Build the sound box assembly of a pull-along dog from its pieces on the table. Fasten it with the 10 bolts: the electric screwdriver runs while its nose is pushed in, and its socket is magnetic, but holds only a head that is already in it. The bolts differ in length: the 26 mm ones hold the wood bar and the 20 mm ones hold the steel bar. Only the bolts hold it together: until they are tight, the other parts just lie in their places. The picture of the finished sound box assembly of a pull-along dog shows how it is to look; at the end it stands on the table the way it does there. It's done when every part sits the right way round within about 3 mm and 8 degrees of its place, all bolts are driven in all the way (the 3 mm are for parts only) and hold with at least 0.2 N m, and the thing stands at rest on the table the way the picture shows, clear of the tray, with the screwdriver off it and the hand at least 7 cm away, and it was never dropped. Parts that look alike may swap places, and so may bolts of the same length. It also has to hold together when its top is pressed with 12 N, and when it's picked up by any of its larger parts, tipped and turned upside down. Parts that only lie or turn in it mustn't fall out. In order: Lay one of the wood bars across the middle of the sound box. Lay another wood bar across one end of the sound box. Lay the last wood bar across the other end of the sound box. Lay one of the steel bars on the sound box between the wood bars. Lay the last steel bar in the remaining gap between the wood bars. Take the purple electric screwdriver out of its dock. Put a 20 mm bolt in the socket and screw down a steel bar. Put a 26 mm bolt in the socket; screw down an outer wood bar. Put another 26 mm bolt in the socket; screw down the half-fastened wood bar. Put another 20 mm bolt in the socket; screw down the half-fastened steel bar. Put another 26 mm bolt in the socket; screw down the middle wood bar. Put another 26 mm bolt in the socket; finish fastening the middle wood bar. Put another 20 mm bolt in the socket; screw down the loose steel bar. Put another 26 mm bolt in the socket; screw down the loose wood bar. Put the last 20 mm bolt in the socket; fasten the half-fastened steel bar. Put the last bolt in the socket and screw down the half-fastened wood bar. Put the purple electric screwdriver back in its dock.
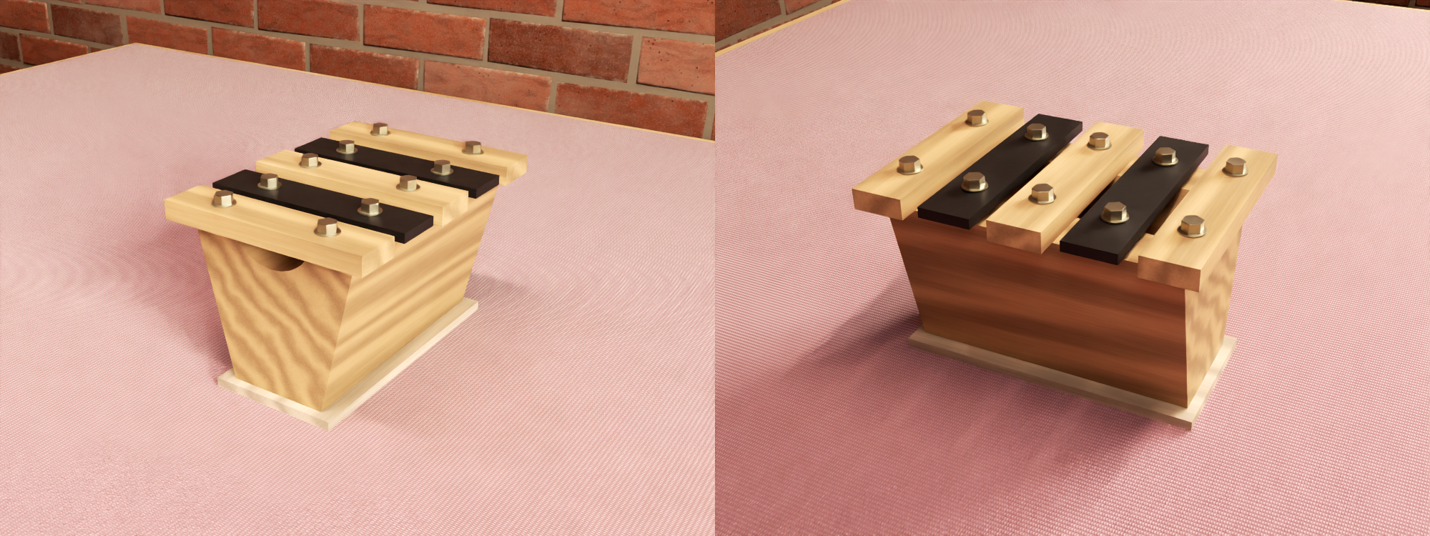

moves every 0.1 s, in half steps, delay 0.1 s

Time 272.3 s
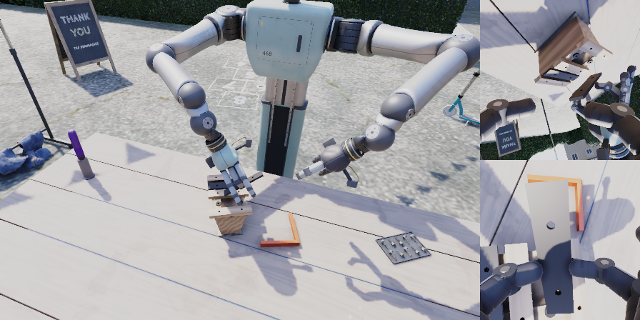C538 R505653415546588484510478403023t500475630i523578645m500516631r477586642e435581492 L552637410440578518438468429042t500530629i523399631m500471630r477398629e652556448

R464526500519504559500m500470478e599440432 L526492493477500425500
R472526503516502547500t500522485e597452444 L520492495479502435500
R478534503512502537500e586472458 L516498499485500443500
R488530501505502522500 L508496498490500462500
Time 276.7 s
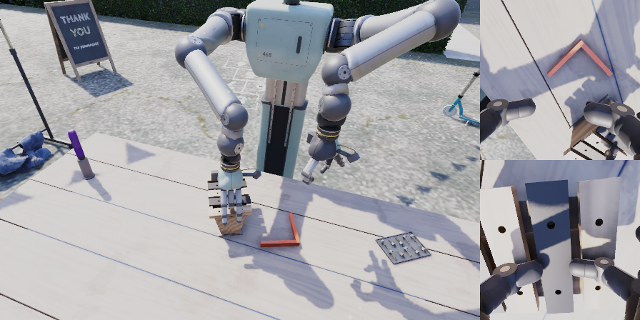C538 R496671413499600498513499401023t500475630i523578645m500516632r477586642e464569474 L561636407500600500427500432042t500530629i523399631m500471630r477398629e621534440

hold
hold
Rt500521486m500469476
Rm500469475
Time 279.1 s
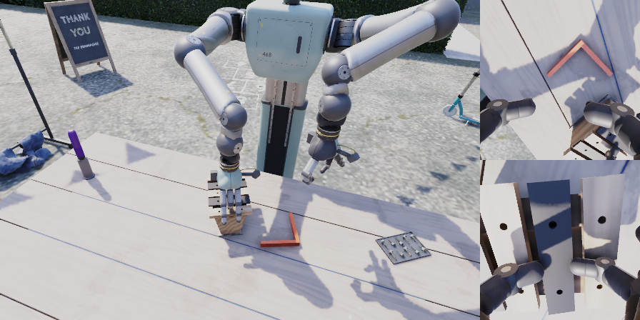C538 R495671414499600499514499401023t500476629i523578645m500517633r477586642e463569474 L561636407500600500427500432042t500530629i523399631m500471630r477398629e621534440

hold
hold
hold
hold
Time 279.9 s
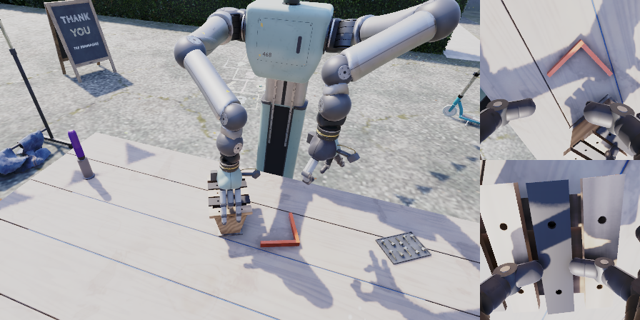C538 R495671414499600499514499401023t500475630i523578645m500516633r477586642e463569474 L561636407500600500427500432042t500530629i523399631m500471630r477398629e621534440

Rt500499500i500502499m500502500r500501499
Rt500498500i500512494m500506499r500509494
Rt500495499i500514492m500508498r500513491
Rt500495499i500514492m500508498r500512491
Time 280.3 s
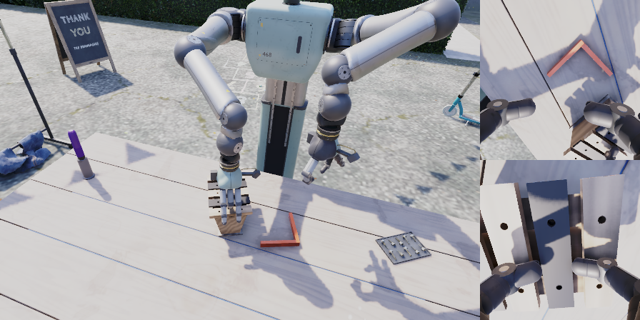C538 R495671414499600499514499401028t500474630i523584642m500520633r477591639e463569474 L561636407500600500427500432042t500530629i523399631m500471630r477398629e621534440

Rt500497500i500513491r500508493
Rt500500499i500510492r500504497
Rt500501500i500507494r500504496
hold
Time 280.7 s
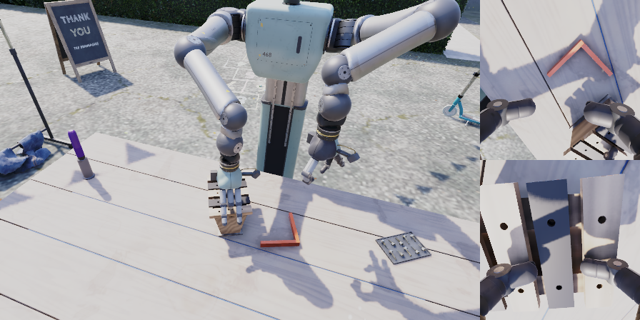C538 R495671414499600499514499401037t500471628i523599632m500526631r477599633e463569474 L561636407500600500427500432042t500530629i523399631m500471630r477398629e621534440

Ri500503498r500503497
hold
hold
Rr500501499
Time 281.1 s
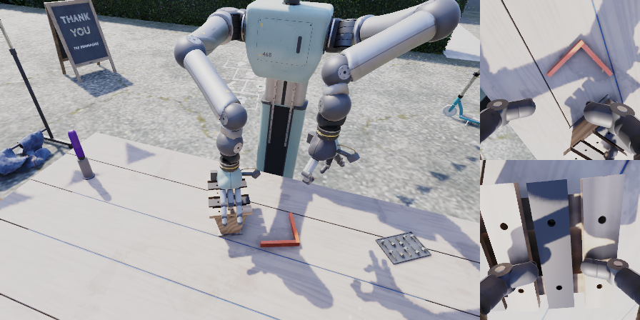C538 R495671414499600499514499401037t500472629i523603629m500526631r477602630e463569474 L561636407500600500427500432042t500530629i523399631m500471630r477398629e621534440

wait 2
R500496504
R500492506
R500484506
R502476504
R510466504t500497500m500503499
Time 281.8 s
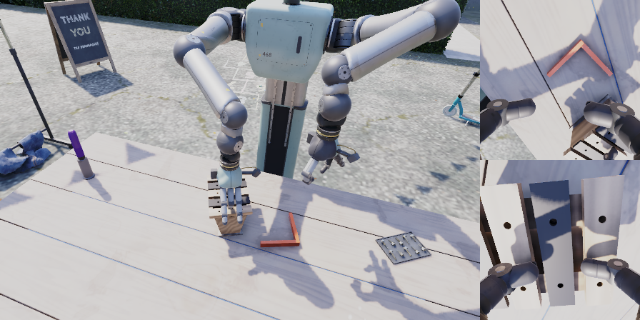C538 R496669414499600498514499401037t500472629i523603629m500526631r477602629e463568474 L561636407500600500427500432042t500530629i523399631m500471630r477398629e621534440

R524458507t500496500m500505499
R530454507t500496500m500504500e516470495
R532458507e522462493
R524466505 Le498506496
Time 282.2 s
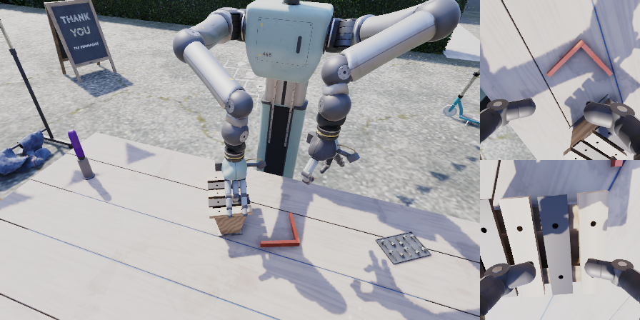C538 R500661415499600499514499401043t500469629i523603629m500530630r477602629e463563474 L561636407500600500427500432042t500530629i523399631m500471630r477398629e621534440

R514478505e514484497
R506488504
hold
hold
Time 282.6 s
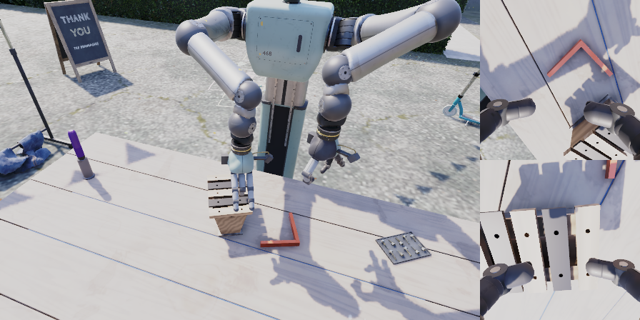C538 R504656415499600498514499401045t500468629i523603629m500530631r477603629e466558474 L561636407500600500427500432042t500530629i523399631m500471630r477398629e621534440

hold
hold
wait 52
B500498500
B500492500
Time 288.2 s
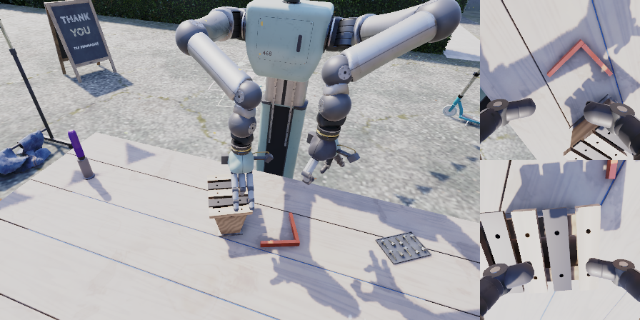C538 R504656415499600499514499401045t500468629i523603629m500530631r477603629e466558474 L561636407500600500427500432042t500530629i523399631m500471630r477398629e621534440

B500483501
B500475501
B500466500
B500459500
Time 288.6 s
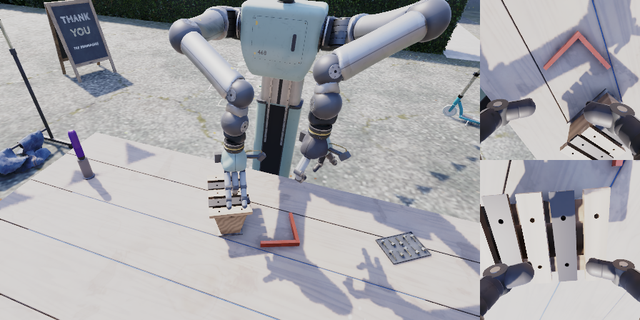C538 R497656417499600499514499401045t500468629i523603629m500530631r477603629e459558476 L553636409500600500427500432042t500530629i523399631m500471630r477398629e615534442

B500452501
B500447501
B500443501
B500437501
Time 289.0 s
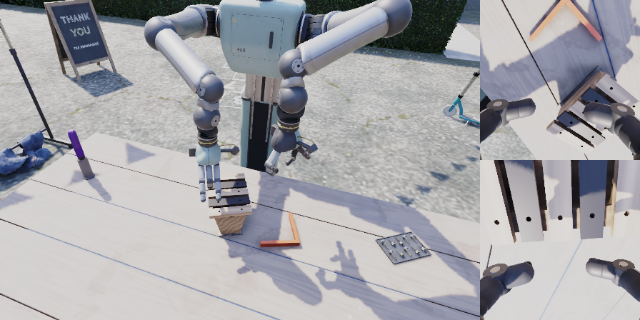C538 R476656424499600499514499401045t500468629i523603629m500530631r477603629e440558482 L533636416500600500427500432042t500530629i523399631m500471630r477398629e596534448

B500434501
B500431501
B500431501
B500429501
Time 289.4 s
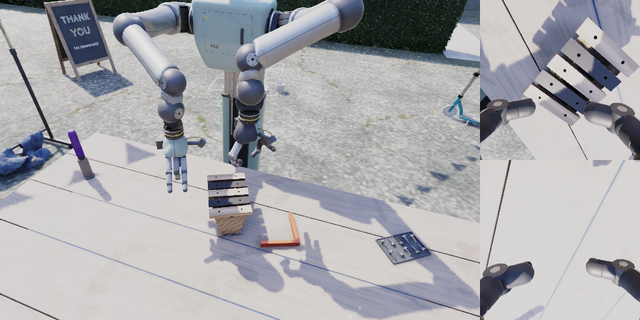C538 R449656433499600499514499401045t500468629i523603629m500530631r477603629e414558491 L505636425500600500427500431042t500530629i523399631m500471630r477398629e569534457

B500429501
B500432501
B500434501
B500439501
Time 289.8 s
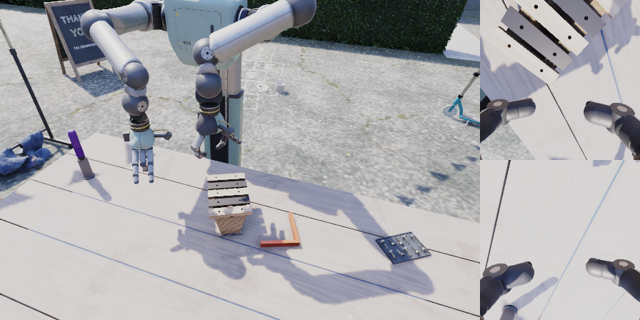C538 R420656443499600499515499401045t500468629i523603629m500530631r477603629e385558500 L477636435500600500427500431042t500530629i523399631m500471630r477398629e541534467

B500442501
B500449501
L504500502 B500454501
B500462501
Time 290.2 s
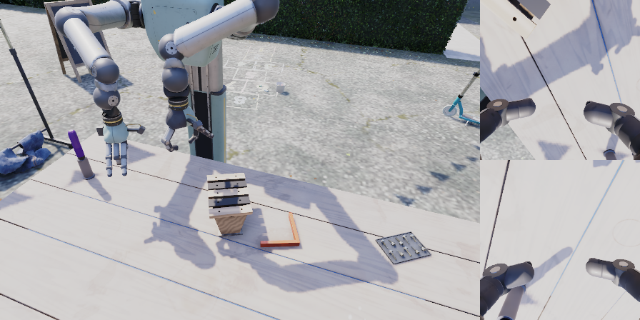C538 R397656450500600499515499401045t500468629i523603629m500530631r477603629e361558507 L454636442500600500428500431042t500530629i523399631m500471630r477398629e517534475

B500470500
B500478500
B500486500
B500494500
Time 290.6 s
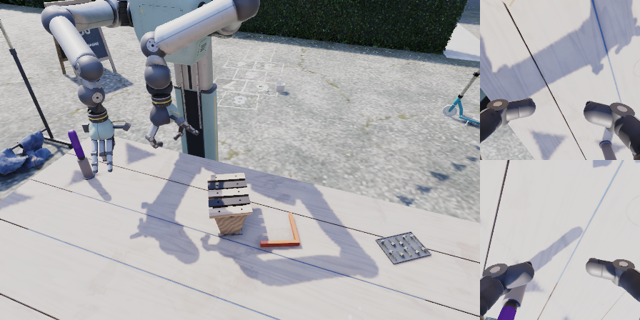C538 R386656454500600498515499401045t500468629i523603629m500530631r477603629e348558511 L443636446500600500428500431042t500530629i523399631m500471630r477398629e504534480

hold
hold
hold
hold
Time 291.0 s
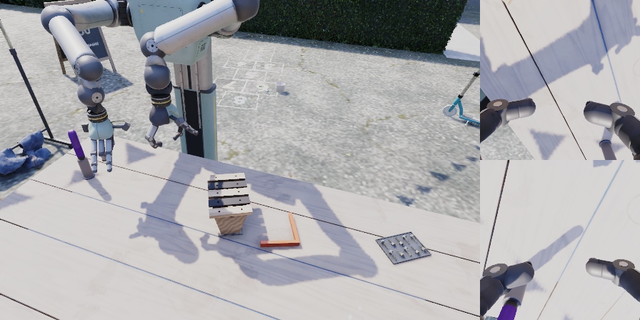C538 R386656454499600499515499401045t500468629i523603629m500530631r477603629e347558512 L443636446500600500428500431042t500530629i523399631m500471630r477398629e502534480

hold
hold
hold
hold
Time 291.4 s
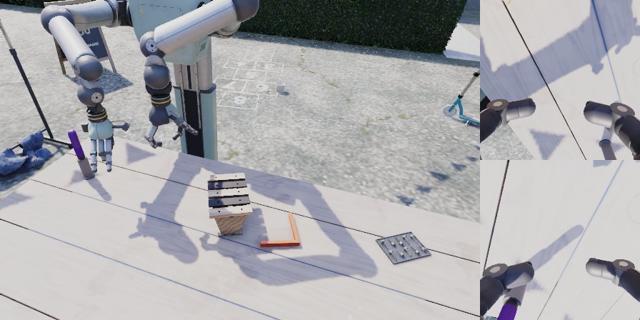C538 R386656454499600499515499401045t500468629i523603629m500530631r477603629e347558512 L442636446500600500428500431042t500530629i523399631m500471630r477398629e503534480

hold
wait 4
Rm500501500
Rt500495506i500496503m500506505r500496503
Rt500484514i500487510m500519514r500487510
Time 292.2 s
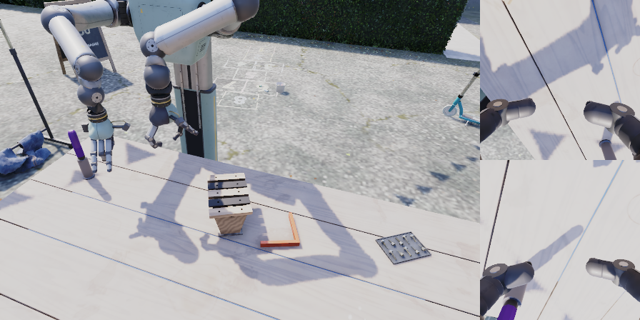C538 R386656454499600499515499401046t500468629i523602629m500531631r477602629e347558512 L443636446500600500428500431042t500530629i523399631m500471630r477398629e503534480

Rt500467517i500481513m500533516r500478515
Rt500467511i500477513m500535509r500476514
Rt500472503i500482509
Rm500511499
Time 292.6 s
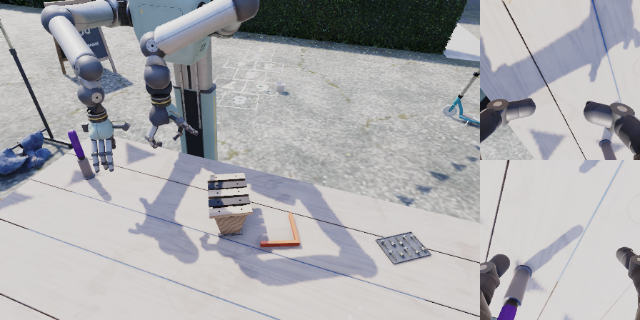C538 R386656454499600499515499401115t500435647i523581644m500568647r477580644e347558512 L443636446500600500428500431042t500530629i523399631m500471630r477398629e503534480

hold
hold
hold
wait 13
R494492506498502498500t500503500i500497500m500496501r500496501
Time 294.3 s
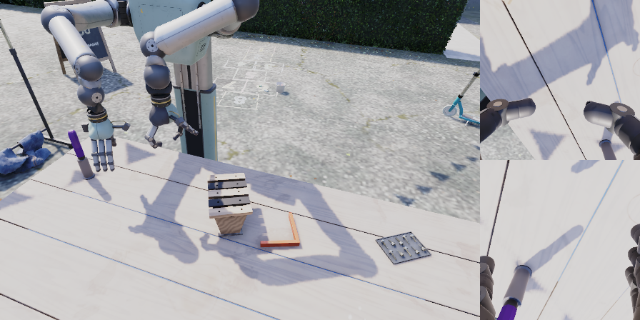C538 R386656454499600499515499401126t500424645i523574647m500574646r477575646e347558512 L443636446500600500428500431042t500530629i523399631m500471630r477398629e503534480

R483476511496504492500t500507500i500493500m500492501r500492501
R471456519491506484500t500509500i500491500m500489500r500490500
R457436528487510473500t500510500i500490500m500489500r500489500
R446424536485514467500t500509499i500490499m500490499r500490499
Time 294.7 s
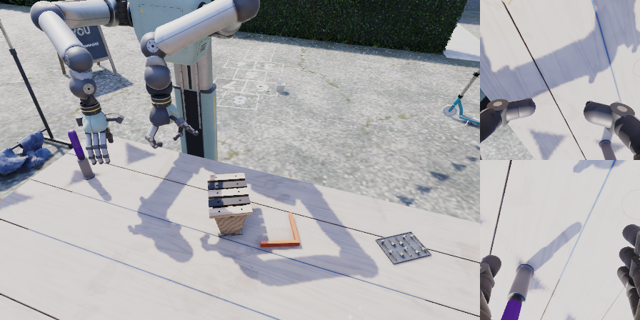C538 R382650456507600494511493401115t500432646i523565647m500564647r477565647e337556516 L443637446500600500428500431042t500530629i523399631m500471630r477398629e503534480

R436416539486516463500t500507500i500490500m500490500r500490500
R432420541486516459500t500506500i500490500m500490500r500490500e373500610
R428428543486518455500t500506499i500489500m500489500r500489500
R424450545486518451500t500507499i500495500m500495500r500496500
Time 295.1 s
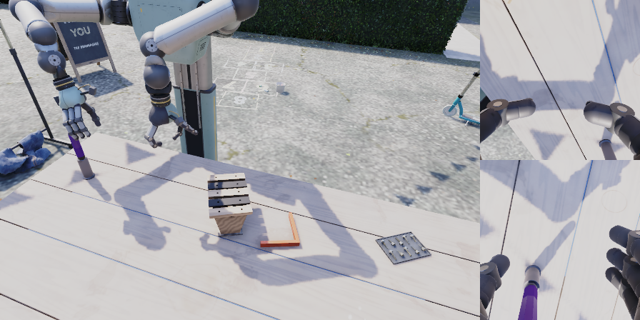C538 R368632464533592480495480402094t500441646i523553647m500552647r477552647e307554536 L442636446500600500428500431042t500530629i523399631m500471630r477398629e502534480

R414474548486518445500t500508499i500495500m500496500r500496500
R404490552485518437500t500507500i500499500m500499500r500500499
R401502556487516435500t500505501i500494500m500494500r500494500
R408516554489514437500t500517500i500488500m500488500r500487500
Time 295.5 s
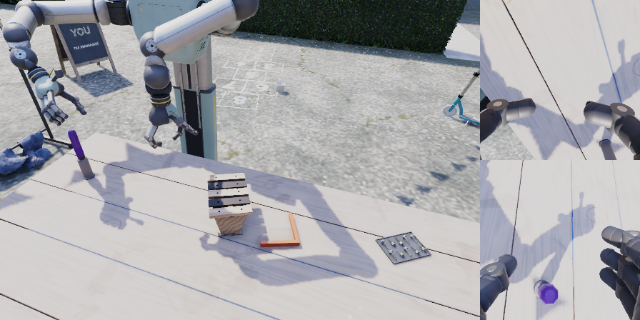C538 R350626474563568464472477407081t500448645i523548647m500547647r477548646e288564570 L442636446500600500428500431042t500530629i523399631m500471630r477398629e502534480

R418536548491512442500t500530497i500482499m500483499r500482499
R426558543492510446500t500500499i500503500m500503500r500503500
R436574537492508452500m500509500
R442588533494506456500
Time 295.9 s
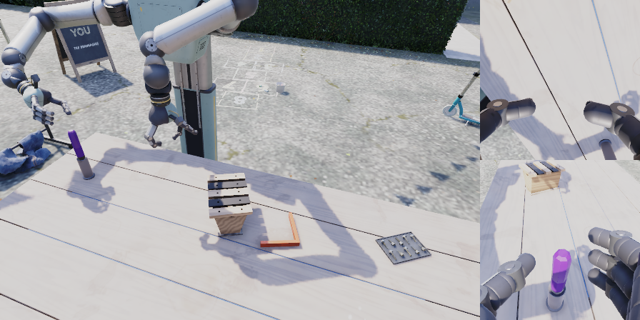C538 R333634484582535455457486411058t500463645i523539647m500538647r477539647e284574590 L442636447500600500428500431042t500530629i523399631m500471630r477398629e502534480

R451592528496504458500
R461590524496502462500t500497500
R475582519497500468500
R492564510497502478500
